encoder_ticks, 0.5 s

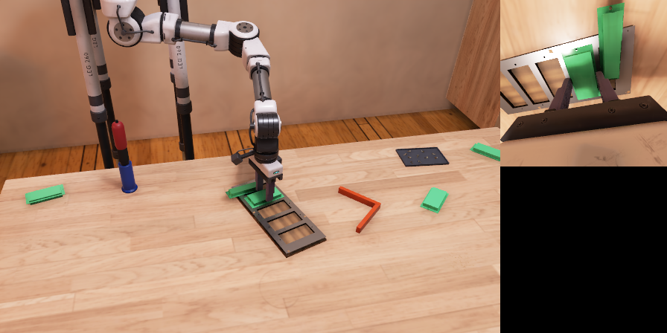R joints -80 86 106 86 -88 -73 66, 683 338 38, 0 -1 -100, -95 -30 0, 46. Torso joints 680. Base. Camera 1696 79 894, -79 17 -59, 21 98 0
1137,3026,3258,3027,1051,1216,2798,46,680,0,0,2048

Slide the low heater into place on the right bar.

1084,3046,3261,3173,1076,1210,2724,46,686,0,0,2048
